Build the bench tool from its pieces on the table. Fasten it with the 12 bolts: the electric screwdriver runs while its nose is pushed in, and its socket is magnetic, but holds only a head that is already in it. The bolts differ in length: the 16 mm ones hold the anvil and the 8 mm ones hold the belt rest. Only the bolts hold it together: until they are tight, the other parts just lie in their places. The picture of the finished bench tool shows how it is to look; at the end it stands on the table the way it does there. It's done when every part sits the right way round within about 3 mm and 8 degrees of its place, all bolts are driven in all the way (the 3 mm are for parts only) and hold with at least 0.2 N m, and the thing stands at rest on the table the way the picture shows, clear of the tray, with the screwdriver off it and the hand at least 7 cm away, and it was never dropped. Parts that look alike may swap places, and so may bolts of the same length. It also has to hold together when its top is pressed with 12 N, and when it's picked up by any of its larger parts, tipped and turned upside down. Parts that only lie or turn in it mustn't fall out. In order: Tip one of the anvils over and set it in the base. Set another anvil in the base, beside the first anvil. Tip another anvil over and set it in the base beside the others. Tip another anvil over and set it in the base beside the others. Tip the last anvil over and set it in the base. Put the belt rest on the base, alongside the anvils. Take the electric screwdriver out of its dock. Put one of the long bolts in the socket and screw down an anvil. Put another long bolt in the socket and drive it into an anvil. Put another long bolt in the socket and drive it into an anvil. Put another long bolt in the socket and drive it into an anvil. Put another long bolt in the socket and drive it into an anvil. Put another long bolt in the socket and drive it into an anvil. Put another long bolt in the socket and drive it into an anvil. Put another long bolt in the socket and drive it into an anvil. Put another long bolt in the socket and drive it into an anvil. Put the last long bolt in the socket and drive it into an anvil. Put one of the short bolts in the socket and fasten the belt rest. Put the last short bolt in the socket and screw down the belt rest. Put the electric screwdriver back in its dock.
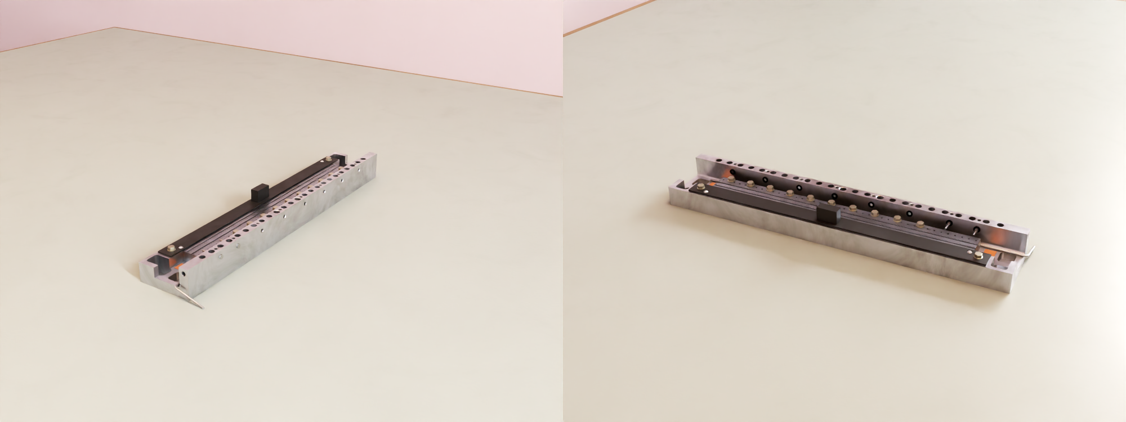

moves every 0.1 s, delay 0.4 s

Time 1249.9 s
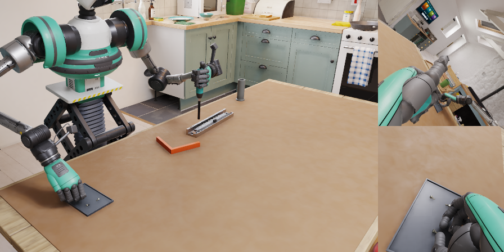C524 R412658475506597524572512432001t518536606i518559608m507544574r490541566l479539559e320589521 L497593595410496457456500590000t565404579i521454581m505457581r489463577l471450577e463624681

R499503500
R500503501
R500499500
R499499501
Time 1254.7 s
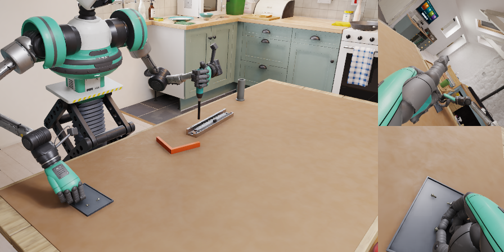C524 R412658476506597524572512432000t517540607i519553608m507544570r490541563l478540556e320591523 L497593595410496457456500590000t565404579i521454581m505457581r489463577l471450577e463624681

Rr499501499
R500499500t500508496i501492495m500500499l500500499
Rt501509495i500492494m500500499r500501499
Ri500491494m500500499r500500499l500500499
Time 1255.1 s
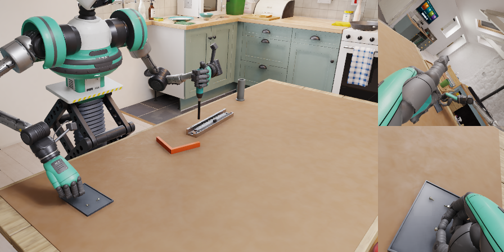C524 R412654475506597524572512432000t518540606i520553608m507544569r490541562l479540556e319589522 L497593595410496457456500590000t565404579i521454581m505457581r489463577l471450577e463624681

Rt502510494m500500499r500500498
Ri500490493m500500499
Rt502511493m500500499l500501499
Rt503512493i499490493m500500499
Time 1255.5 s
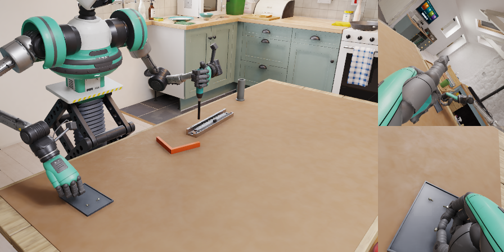C524 R412654475506597524572512432000t517541607i523552608m507544568r490541560l478540555e319589522 L497593595410496457456500590000t565404579i521454581m505457581r489463577l471450577e463624681

Rt503512492m500500499r500501499
Rt503513492i503488492m500500499l501500499
Ri503488491m500500499
Rt502514491i503487491m500500499r500500499
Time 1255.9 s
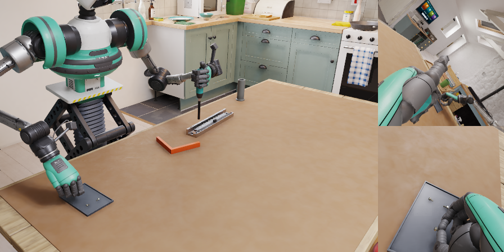C524 R412654475506597524572512432000t517540607i519553608m507544567r490541559l478541554e319589522 L497593595410496457456500590000t565404579i521454581m505457581r489463577l471450577e463624681

Ri503487490m500501499
Rt502515490i503486490m500501499r500500499l500501499
Rt502516490m500500499r500501499
Rt502516489i503485489m500500499r500501499
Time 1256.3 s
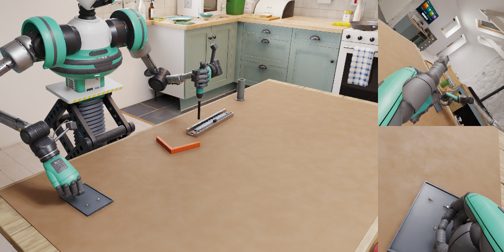C524 R412654475506597524572512432000t518540607i519553608m507544566r490542558l479541553e319589522 L497593595410496457456500590000t565404579i521454581m505457581r489463577l471450577e463624681

Rt502517489m500500499r500501499l500500499
Ri503484488m500500499
hold
hold
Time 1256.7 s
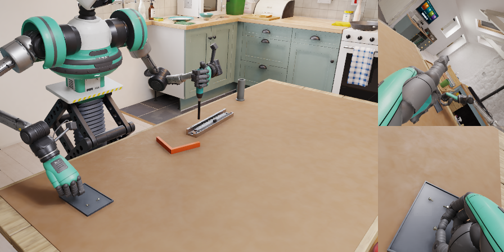C524 R412654475506597524572512432000t518541607i519553608m507545564r490543557l478542551e319589522 L497593595410496457456500590000t565404579i521454581m505457581r489464577l471450577e463624681

Rr499500499
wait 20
Rt501516489
hold
hold
hold
hold
hold
R500501500
R500504501
R500507501
R499508500
R500507499
R500506500i503484487
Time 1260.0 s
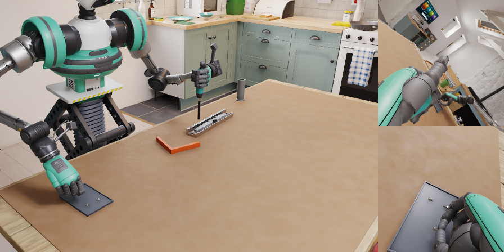C524 R412655476506597524572512432000t518541607i519553608m507545563r489543556l478542551e319589522 L497593595410496457456500590000t565404579i521454581m505457581r489463577l471450577e463624681

R500505500
R499505500
R500503500
hold
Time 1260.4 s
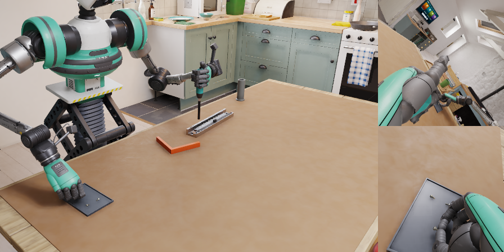C524 R412658475506597524572512432000t518541607i519553608m507545563r489543556l478542551e320591523 L497593595410496457456500590000t565404579i521454581m505457581r489463577l471450577e463624681

hold
hold
hold
hold
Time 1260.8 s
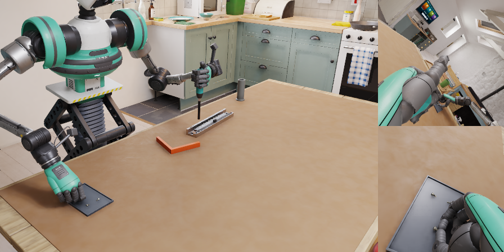C524 R412660475506597524572512432000t518541607i519553608m507545563r489543556l478542551e320592523 L497593595410496457456500590000t565404579i521454581m505457581r489463577l471450577e463624681

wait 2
Rt501515490i503484488
Rt500508496i501492495
Rt500499500i500499500
Ri500501500
Rt500498500i500502500
Rt500497500i500503500
Rt500496500i500505501
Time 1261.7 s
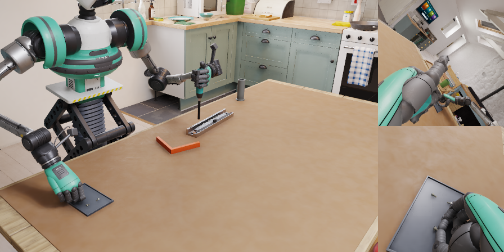C524 R412660475506597524572512432000t518540607i519553608m507545563r489543556l478542551e320592523 L497593595410496457456500590000t565404579i521454581m505457581r489464577l471450577e463624681

Ri500506501
Ri500505501
Ri499504501
Ri499503501
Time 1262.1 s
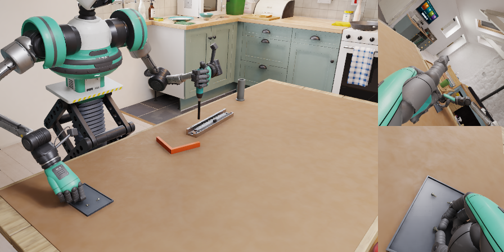C524 R412660475506597524572512432000t518536607i519556608m507545563r489543556l478542551e320592523 L497593595410496457456500590000t565404579i521454581m505457581r489463577l471450577e463624681

hold
R499501500
Ri500502501
hold
hold
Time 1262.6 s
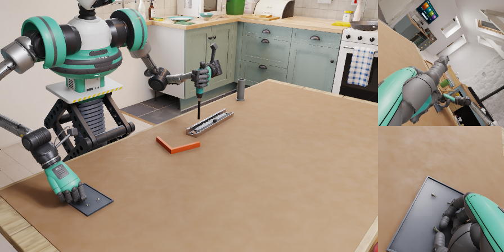C524 R412660475506597523572512432002t518535607i519559608m507545563r489543556l478542551e320592523 L497593595410496457456500590000t565404579i521454581m505457581r489463577l471450577e463624681

hold
Ri500501501
hold
R500500500
R500496500
R501491500
R501487500m500499503r500498502l500499502
R501486500i500499499m500500506r501497504l500499503
R500491500m499500506r500498506l501497504
Ri499499499m499500506l501499505
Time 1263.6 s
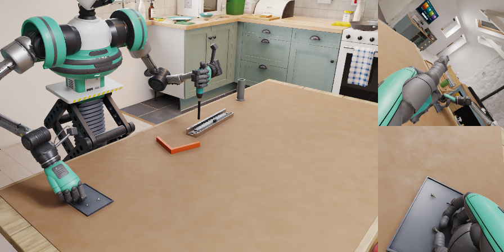C524 R412658475506597524572512432002t518535607i519560609m507545563r489543556l478542551e320591523 L497593595410496457456500590000t565404579i521454581m505457581r489463577l471450577e463624681

Rm500499505r500500503
Rr500500502l500501503
Rt499500499m500500502r500500502l500500502
Rr500500502
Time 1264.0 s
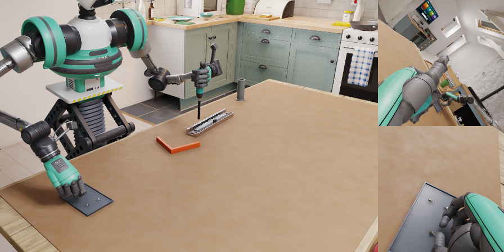C524 R412654475506597524572512432001t518535607i519559608m506544570r490540562l478539556e320589522 L497593595410496457456500590000t565404579i521454581m505457581r489463577l471450577e463624681

Rr500500502
Rl501500501
hold
hold
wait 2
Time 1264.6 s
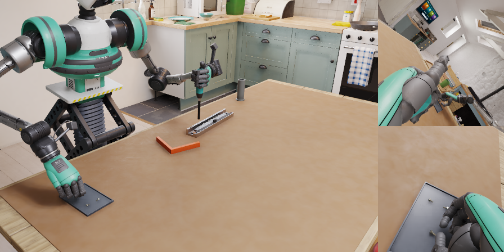C524 R412654475506597524572512432001t517535606i518559608m506543574r490540566l479539560e320589522 L497593595410496457456500590000t565404579i521454581m505457581r489464577l471450577e463624681

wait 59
R499501500498502498500
R499502501496504496500
R499503502495504496500
R500502501495504496500
R500502501495504495500
R500502501495504495500
R500503502495504495500
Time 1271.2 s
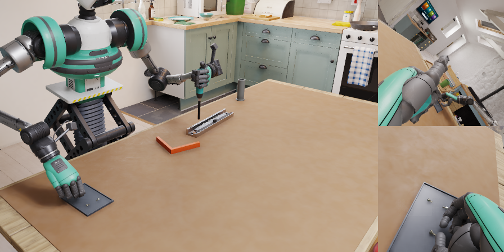C524 R412655475510597520570507429001t517535606i518559608m506543574r490540566l479539560e317588523 L497593595410496457456500590000t565404579i521454581m505457581r489464577l471450577e463624681

R500503502495504495500
R499503502495503496500
R499503501496502497500e496506507
R499503501
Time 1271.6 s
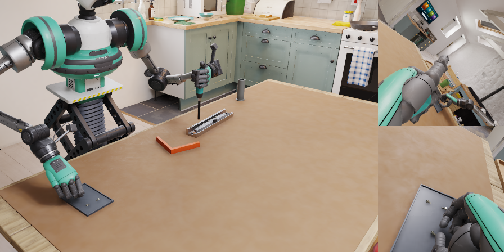C524 R413656475519598510565495424001t517535606i518559608m506543574r490540566l479539560e314589526 L497593595410496457456500590000t565404579i521454581m505457581r489464577l471450577e463624681

R499503500
R500502500
R500503500
R499502500
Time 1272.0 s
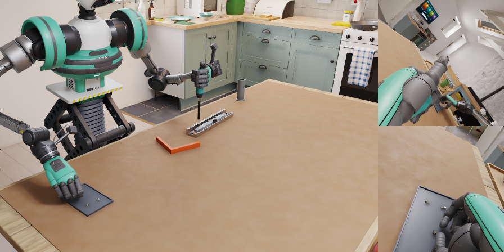C524 R413658476524597505562488423001t517535606i518559608m506543574r490540566l479539560e313592529 L497593595410496457456500590000t565404579i521454581m505457581r489464577l471450577e463625681

R499502500
R499502500
R499503500
hold
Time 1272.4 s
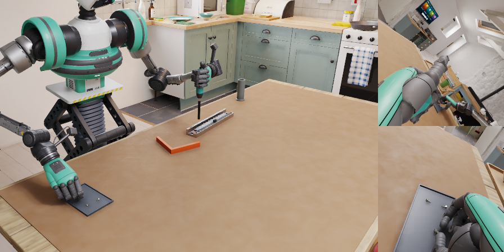C524 R413659476524597505562488423001t517535606i518559608m506543574r490540566l479539560e313593530 L497593595410496457456500590000t565404579i521454581m505457581r489464577l471450577e463625681

R500500500
Rt500500501
hold
hold
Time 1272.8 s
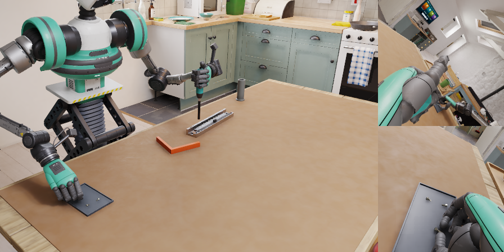C524 R413660476524597505562488423001t517535606i518559608m506543574r490540566l479539560e313593530 L497593595410496457456500590000t565404579i521454581m505457581r489464577l471450577e463625681

hold
hold
Rt500499501
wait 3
R499500501t501499501
hold
R500500500
hold
R500501500t500503500i501495500
Rt500504500
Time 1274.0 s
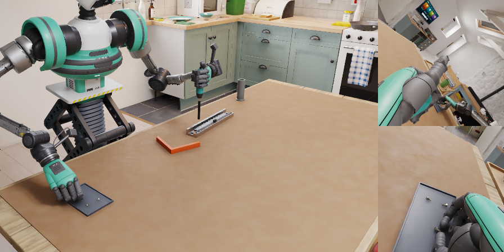C524 R412660476524597505563488423001t518535607i518559608m506543574r490540566l479539560e313593530 L497593595410496457456500590000t565404579i521454581m505457581r489464577l471450577e463625681

Rt499503500i500495500
R500500500t499502500i500495500
Rt499502500
Rt500503500
Rt500502499i500497498
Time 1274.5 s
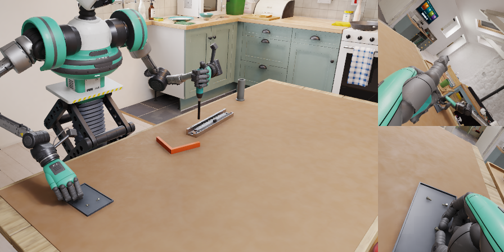C524 R412660476524597505563488423000t518539606i519555608m506543574r490540566l479539560e313593530 L497593595410496457456500590000t565404579i521454581m505457581r489464577l471450577e463625681

Rt501508495i502491494m500500498r500500498l500500498
R500501500t502514490i503486489m500500497r500500497
Rt503515489i504484488m500500497r500500497l500500497
Rt503516489m500500497r500500497
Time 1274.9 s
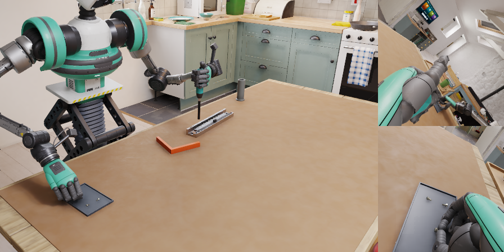C524 R413660476524597505562488423000t518540607i519553609m506543574r490540566l479539560e313593530 L497593595410496457456500590000t565404579i521454581m505457581r489464577l471450577e463625681

Rt502516489m500500497r500500497l501501498
Rm500500497r500500497l501501498
Rm500500497r500501497l500501498
Rm500500497l500500498
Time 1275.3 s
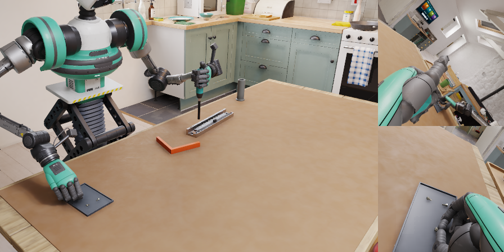C524 R413660476524597505562488423000t518540606i519552608m506543569r490540561l479540556e313593530 L497593595410496457456500590000t565404579i521454581m505457581r489464577l471450577e463625681

Rm500500497r500501497l500500498
Rm500500497l500501498
Rm500501498r500501498l500501498
hold
Rm500501499r500501499
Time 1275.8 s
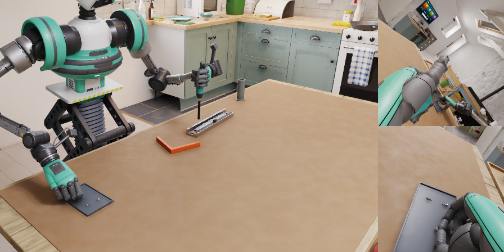C524 R413660476524597505562488423000t518540606i519552608m507544565r490541558l479540553e313593530 L497593595410496457456500590000t565404579i521454581m505457581r489464577l471450577e463625681

Rr500501499
Re501518513
hold
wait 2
R499498499
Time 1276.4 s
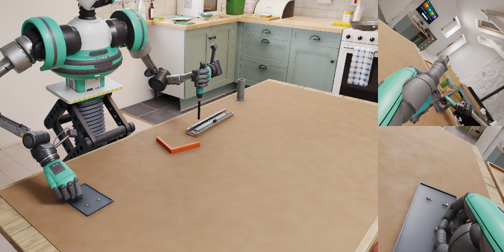C524 R413660476524597505563488423000t518540606i519552608m507545563r490543556l478541551e313596532 L497593595410496457456500590000t565404579i521454581m505457581r489464577l471450577e463624681

R499495499
R499492500
R499490500
R500489500
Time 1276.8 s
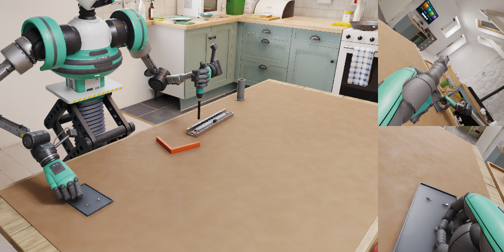C524 R413660476524597505562488423000t518540606i519552608m507545563r490543556l478541551e313597533 L497593595410496457456500590000t565404579i521454581m505457581r489464577l471450577e463624681

R500490500
R500493500
hold
hold
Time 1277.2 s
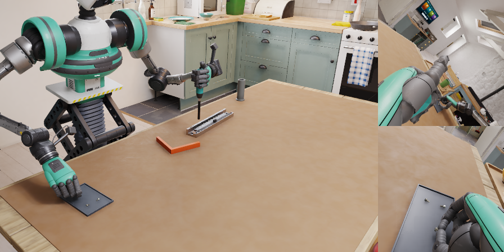C524 R412656476524597505562488423000t518540606i519552608m507545563r490543556l478541551e312595532 L497593595410496457456500590000t565404579i521454581m505457581r489464577l471450577e463624681

hold
hold
hold
hold
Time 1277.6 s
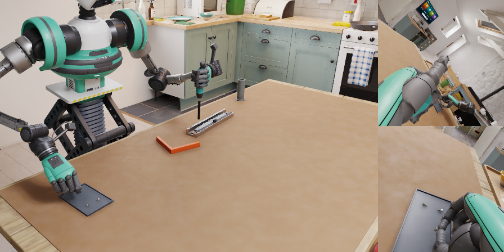C524 R412654476524597505562488423000t518540606i519552608m507545563r490543556l478541551e312595532 L497593595410496457456500590000t565404579i521454581m505457581r489464577l471450577e463624681

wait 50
R499493500 L499497494
R499483500 L498493485
R505478503502500498500 L496487474
R514480509506498495500 L494482465
R520485514509497493500 L492478460
R523491516509497492500 L491477457m500500496
R523494517509497492500 L490477456
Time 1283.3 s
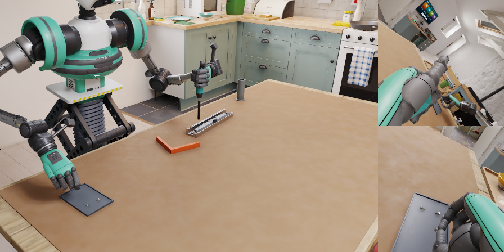C524 R413648476525597506562488423000t518540606i519552608m507545563r490543556l478541551e311592531 L496590589410496457457500590000t565404579i521455581m505457581r489464577l471450577e465624677

R522494517509497492500 L491477456
R522494516510497492500 L492476457
R523494516510497492500 L493476457
R523494516509497492500 L492477457
